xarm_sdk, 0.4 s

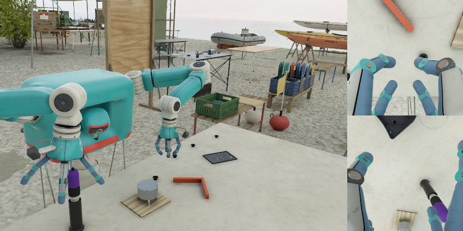R 460 -381 273, -5 -11 -99, -80 60 -2, 114, tips 0 -65 125, 88 0 115, 0 63 126, -89 0 114. L 340 183 120, 0 0 -100, 71 -71 0, 39, tips 0 26 123, 27 0 123, 0 -26 123, -26 0 123. Base. Camera 1049 -732 675, -57 76 -32, 79 61 5
right.set_servo_cartesian([459.9, -381.0, 273.3, -178.6, -6.7, -127.1])
right.set_gripper_position(771)
right.move_thumb(0.0, -65.0, 125.0)
right.move_index(87.7, 0.0, 114.8)
right.move_middle(0.0, 62.8, 125.7)
right.move_ring(-89.2, 0.0, 114.5)
left.set_servo_cartesian([340.1, 183.0, 119.7, -179.9, 0.1, 45.1])
left.set_gripper_position(266)
left.move_thumb(0.0, 26.5, 123.0)
left.move_index(27.1, 0.0, 123.4)
left.move_middle(0.0, -26.4, 122.9)
left.move_ring(-26.4, 0.0, 123.2)
base.move(0.0, 0.0, 0.0)

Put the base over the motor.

right.set_servo_cartesian([515.3, -449.8, 262.9, -173.6, -10.1, -156.8])
right.set_gripper_position(731)
right.move_thumb(0.0, -61.5, 124.0)
right.move_index(83.3, 0.0, 117.7)
right.move_middle(0.0, 59.3, 124.8)
right.move_ring(-83.3, 0.0, 117.6)
left.set_servo_cartesian([363.6, 231.5, 197.3, -179.6, 0.1, 45.1])
left.set_gripper_position(268)
left.move_thumb(0.0, 27.1, 123.3)
left.move_index(26.1, 0.0, 123.4)
left.move_middle(0.0, -26.7, 123.0)
left.move_ring(-26.8, 0.0, 123.3)
